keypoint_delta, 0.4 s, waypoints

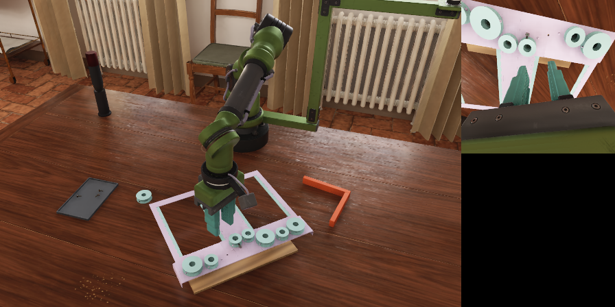R -30 603 590, -2 100 3, -68 1 -73, 32. Camera 1478, -1 58 81, 100 1 0

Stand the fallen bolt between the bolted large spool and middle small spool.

R541509458507501484496500519
